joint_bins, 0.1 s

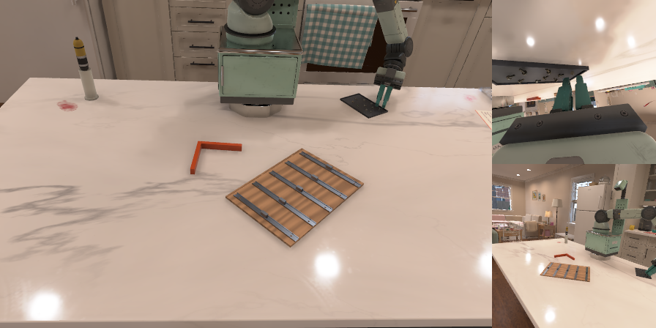R joints -105 77 -5 71 -33 72 152, 27 447 31, 68 -35 -65, 46 89 0, 12. Camera 1155 -93 649, -78 5 -62, 3 100 4

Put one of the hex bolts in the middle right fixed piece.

128 129 128 128 128 127 128 32
